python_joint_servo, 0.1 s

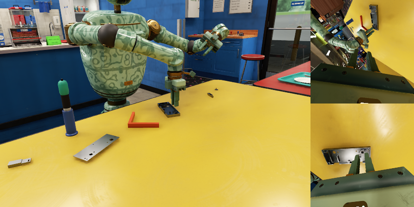R joints 103 3 -114 72 -103 79 -30, 536 4 57, 1 0 -100, 97 -26 0, 16. L joints 44 59 -15 100 152 -95 14, 489 259 268, 11 -90 -41, 70 36 -61, 26. Torso joints 255. Base. Camera 1205 -682 411, -72 61 -35, 65 76 -3
right.servo_j([1.801, 0.053, -1.996, 1.265, -1.802, 1.386, -0.529])
right.gripper.move(0.016)
left.servo_j([0.767, 1.030, -0.257, 1.754, 2.661, -1.666, 0.243])
left.gripper.move(0.026)
torso.move(0.255)
base.move(0.000, 0.000, 0.000)

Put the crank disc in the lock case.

right.servo_j([1.802, 0.053, -1.996, 1.266, -1.802, 1.387, -0.529])
left.servo_j([0.789, 1.120, -0.306, 1.736, 2.618, -1.801, 0.215])
